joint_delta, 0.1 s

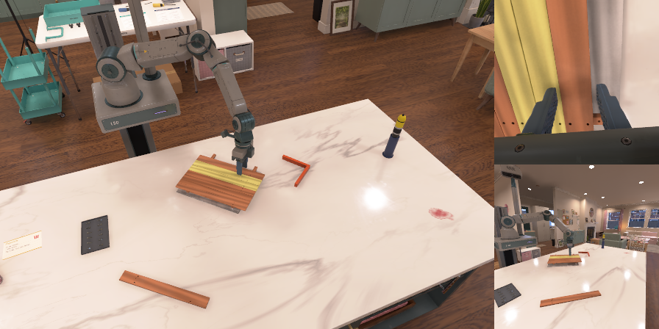R joints -70 74 -49 81 -125 -50 146, 523 378 49, 9 -9 -99, -68 72 -13, 44. Torso joints 592. Base. Camera 1443 33 1047, -66 26 -70, 38 92 -1

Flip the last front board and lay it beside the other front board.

R499497498501499498500506 B500500500
